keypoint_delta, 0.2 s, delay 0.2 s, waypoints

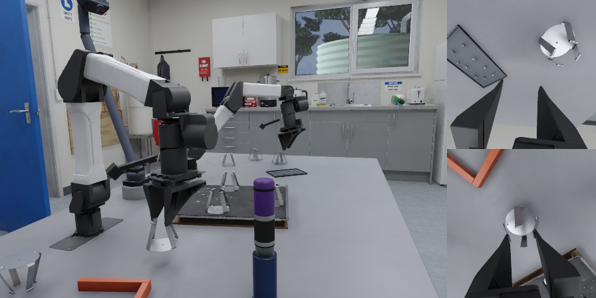R -138 251 656, 0 100 0, -74 0 67, 43. L 279 249 1503, 19 97 -12, 49 1 87, 60. Camera 344, 0 16 99, 100 3 0

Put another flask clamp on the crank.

R500501500494500506508500494 L491505550497500495499500505
